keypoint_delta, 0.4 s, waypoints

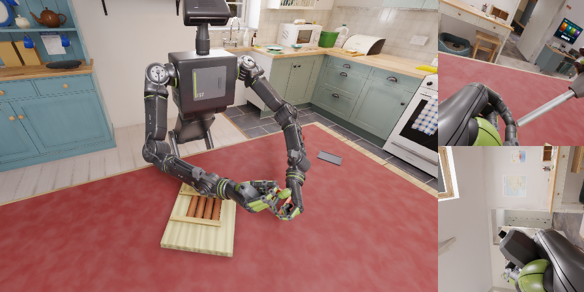R 145 374 363, 78 -62 3, 14 14 -98, 0, tips 15 51 122, 16 60 124, 6 43 78, -10 38 74, -22 35 71. L 193 560 405, -79 48 -38, -43 1 90, 0, tips 18 -41 106, 19 -53 108, 6 -45 63, -10 -43 56, -22 -41 51. Base. Camera 681, 2 58 81, 100 -3 0

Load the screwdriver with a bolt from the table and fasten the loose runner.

R500499500500500505501502496t502513494i502489496m500499495r500502492l501504489 L502498501t503485490i503514490m500500500r500500500l500500500 B500500500
